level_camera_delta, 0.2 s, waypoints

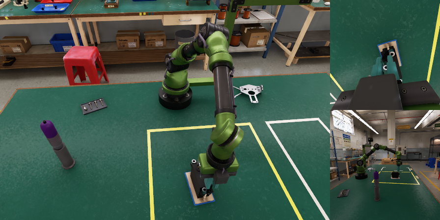R 139 575 297, 0 100 0, -100 0 -10, 13. Camera 683, 0 68 73, 100 0 0

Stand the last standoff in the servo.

R501483498500492500495
